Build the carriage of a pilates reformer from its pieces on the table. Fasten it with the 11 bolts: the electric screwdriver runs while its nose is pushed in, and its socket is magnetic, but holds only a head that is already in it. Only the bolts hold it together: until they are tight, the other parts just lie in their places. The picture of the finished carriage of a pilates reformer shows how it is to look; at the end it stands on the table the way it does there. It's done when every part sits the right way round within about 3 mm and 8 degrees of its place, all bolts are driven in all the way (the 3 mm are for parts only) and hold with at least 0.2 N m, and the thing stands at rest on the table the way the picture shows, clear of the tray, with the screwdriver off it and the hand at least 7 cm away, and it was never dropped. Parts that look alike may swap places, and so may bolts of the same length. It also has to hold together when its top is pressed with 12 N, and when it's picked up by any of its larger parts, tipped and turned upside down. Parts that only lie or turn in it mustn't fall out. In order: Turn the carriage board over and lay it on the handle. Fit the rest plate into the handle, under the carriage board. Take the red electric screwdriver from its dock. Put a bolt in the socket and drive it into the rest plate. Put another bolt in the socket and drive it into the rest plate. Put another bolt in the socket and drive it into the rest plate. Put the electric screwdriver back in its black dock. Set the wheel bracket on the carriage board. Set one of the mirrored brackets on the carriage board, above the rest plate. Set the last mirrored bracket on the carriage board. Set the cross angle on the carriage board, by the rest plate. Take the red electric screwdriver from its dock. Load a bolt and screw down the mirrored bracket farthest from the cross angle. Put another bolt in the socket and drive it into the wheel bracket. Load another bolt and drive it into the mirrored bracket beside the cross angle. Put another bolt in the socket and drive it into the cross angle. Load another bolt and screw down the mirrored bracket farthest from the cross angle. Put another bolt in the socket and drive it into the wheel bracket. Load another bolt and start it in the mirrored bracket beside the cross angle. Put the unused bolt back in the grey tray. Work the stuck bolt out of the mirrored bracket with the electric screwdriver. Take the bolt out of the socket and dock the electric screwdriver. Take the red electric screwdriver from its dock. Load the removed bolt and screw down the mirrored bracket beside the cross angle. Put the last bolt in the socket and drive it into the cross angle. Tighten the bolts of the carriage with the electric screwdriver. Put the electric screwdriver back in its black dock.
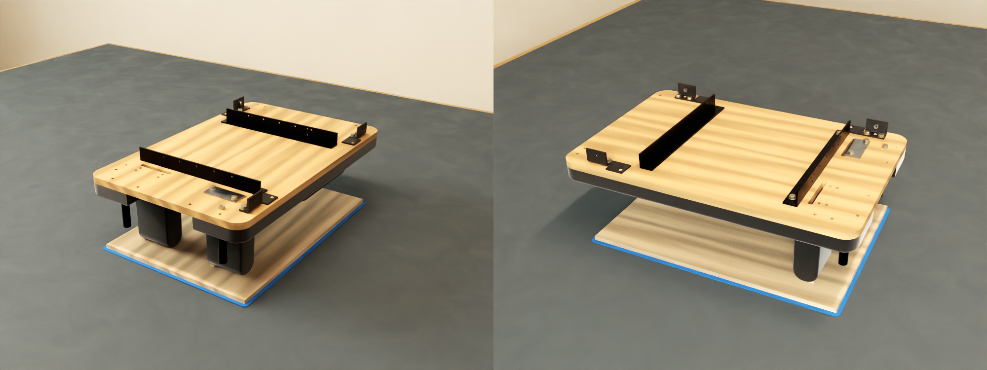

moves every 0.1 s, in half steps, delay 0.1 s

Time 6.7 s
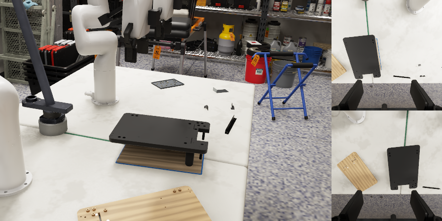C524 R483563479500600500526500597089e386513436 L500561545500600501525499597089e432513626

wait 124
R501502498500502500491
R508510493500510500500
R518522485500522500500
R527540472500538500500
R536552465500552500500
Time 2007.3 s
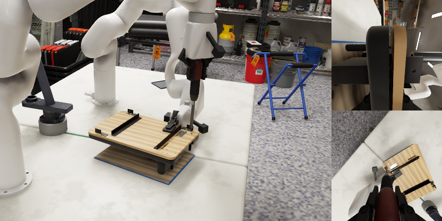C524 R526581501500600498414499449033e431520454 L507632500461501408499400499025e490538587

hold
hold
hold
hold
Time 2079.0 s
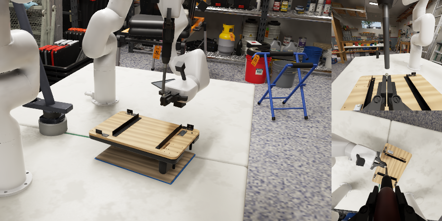C524 R503553504499600498493498400033e414514455 L504606509450499414414500550002e477524597

L525502542
L520500534
L513500521
hold
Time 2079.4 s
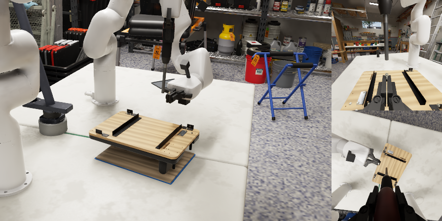C524 R503553504499600498493498400033e414514455 L509607517450500413413499550002e478525599

L501500503
hold
hold
hold
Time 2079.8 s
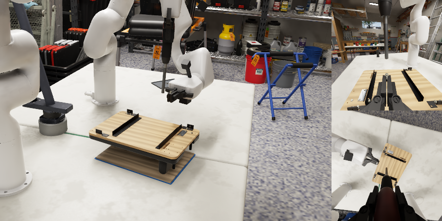C524 R503553504499600498493498400033e414514455 L509607517450499414414499550002e479525599

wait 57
R496500491500502500500
R491500479
R484502459500504500500
R479504440500506500500
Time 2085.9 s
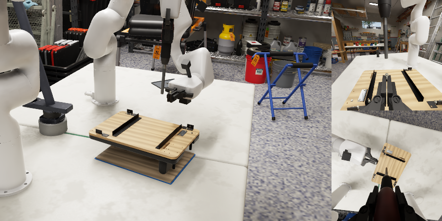C524 R502553501499600498492498400033e409513456 L509607517450499414414499550002e479525599

R474504421500508500500
R468504410500508500500
R463504403500508500500
R463504403500508500500
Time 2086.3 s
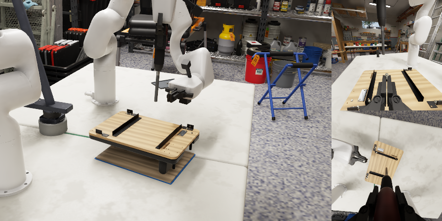C524 R495555481499600499486499401033e393512465 L509607517450499414414499550002e479525599

R462508400500508500500
R463510396500508500500e461510528
R461510395500508500500
R461506399500508500500
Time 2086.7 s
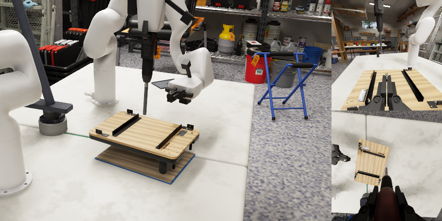C524 R489557462499600499481499402033e384514470 L509607517450499414414499550002e479525599

R461504399500508500500
R461506399499508502500
R463508399499510502500
R465508400498510499500
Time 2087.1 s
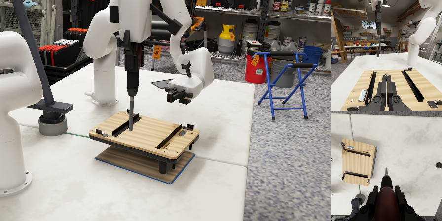C524 R480559438499600499474499403033e381515471 L509607517450499414414499550002e479525599

R464506401498508499500
R461506399500508500500
R462508400500508500500e514496496
R464508397500508500500
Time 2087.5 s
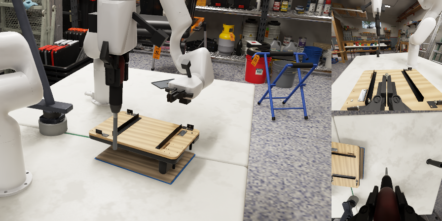C524 R473560420499600499469499405033e382515470 L509607517450499414414499550002e479525599

R468506399498508499500
R466508398497508501500
R465510400500508500500
R464508401500508500500
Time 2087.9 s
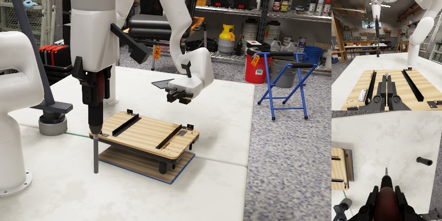C524 R466563398499600499464499407033e386513466 L509607517450499414414499550002e479525599

R460506397500510500500
R464506401498508499500
R465506400498508499500
R466506398500508500500
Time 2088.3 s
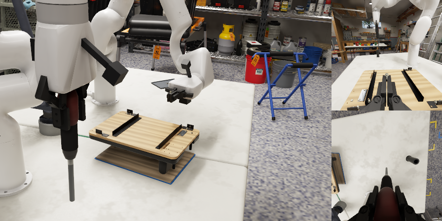C524 R459564377500600499458499409033e392512457 L509607517450499414414499550002e479525599

R463506399500508500500
R462508398498508499500
R462510405498508499500
R467514417500508500500
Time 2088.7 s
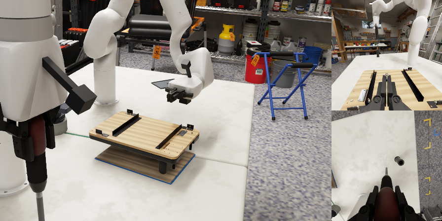C524 R451566355500600499453499412033e398512446 L509607517450499414414499550002e479525599

R474518432500506500500
R481524445498504499500
R491524467498502499500
R496520486
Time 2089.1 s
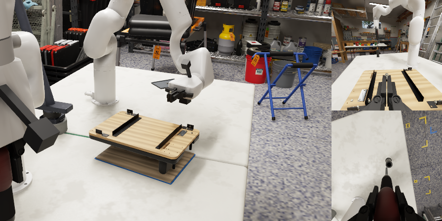C524 R446571341500600499449499414033e402513438 L509607517450499414414499550002e479525599

R500512496
hold
R500500500
hold
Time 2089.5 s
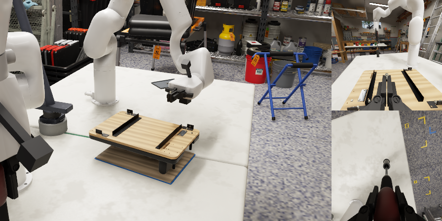C524 R446573340500600499449499414033e402513438 L509607517450499414414499550002e479525599

hold
hold
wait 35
R500500500
R500504500
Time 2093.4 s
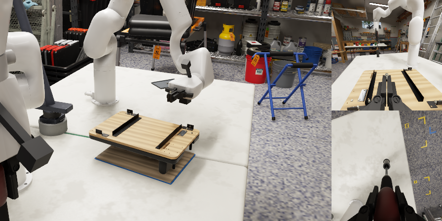C524 R446574340500600499449499414033e402513438 L509607517450499414414499550002e479525599

R500514500
R501520498499500497500
R499526497
R498528499
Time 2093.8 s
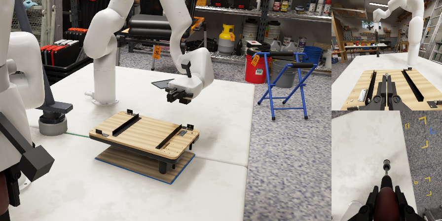C524 R446578340502600499449500414033e402513438 L509607517450499414414499550002e479525599

R500538500
R502546501
R502556501
R502562501
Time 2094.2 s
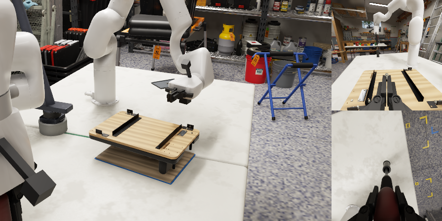C524 R446588340501600499449500414033e402513437 L509607517450499414414499550002e479525599

R502566501
R501564503
R499550502
R498534499
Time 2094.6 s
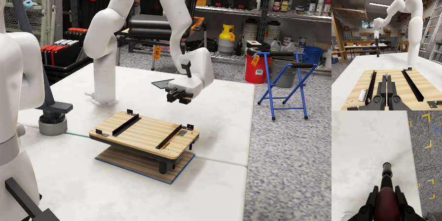C524 R446602340501600499449500414033e403513435 L509607517450499414414499550002e479525599

R498524499
R498516499
R500512500
R500506500
